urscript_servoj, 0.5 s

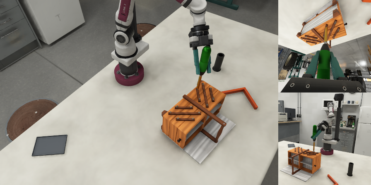R joints -21 8 113 -67 60 79, 424 6 289, 49 -46 -74, 68 73 0, 33. Camera 645 -603 921, -44 45 -78, 77 64 -6
servoj([-0.3676, 0.1323, 1.9702, -1.1740, 1.0471, 1.3725])
rq_move(151)

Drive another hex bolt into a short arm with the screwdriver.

servoj([-0.3643, 0.1403, 1.9777, -1.1752, 1.0291, 1.3921])
rq_move(250)
